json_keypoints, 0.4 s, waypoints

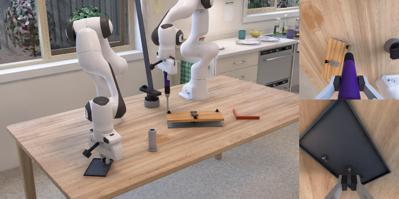R 503 -628 24, 0 0 -100, -99 -15 0, 7. L 272 -89 268, 0 -1 -100, -97 26 0, 30. Camera 1762 -1279 768, -77 55 -31, 59 81 -2
{"right": {"points": [502.9, -627.7, 144.4, 515.7, -625.7, 24.4, 489.4, -629.7, 24.4]}, "left": {"points": [272.0, -88.0, 387.6, 247.4, -82.2, 267.6, 296.1, -95.3, 267.6]}}

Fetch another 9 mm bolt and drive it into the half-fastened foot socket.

{"right": {"points": [502.9, -628.7, 142.4, 516.5, -626.2, 22.4, 488.6, -631.2, 22.5]}, "left": {"points": [272.0, -87.9, 388.6, 262.1, -86.0, 268.6, 281.5, -91.2, 268.6]}}
